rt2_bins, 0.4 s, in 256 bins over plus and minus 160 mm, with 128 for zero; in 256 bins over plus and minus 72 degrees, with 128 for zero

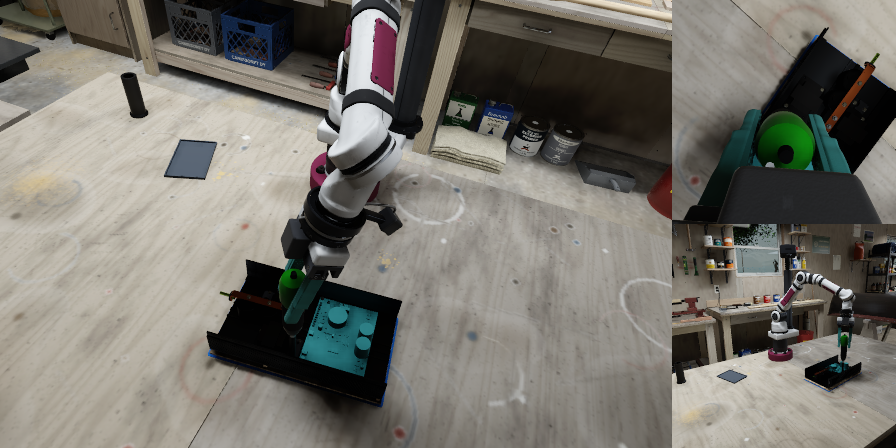R 475 79 958, 18 -24 -95, -81 -59 0, 37. Camera 760 214 1432, -67 -20 -72, -36 93 8

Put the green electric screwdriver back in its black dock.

0 128 128 164 128 128 128 190
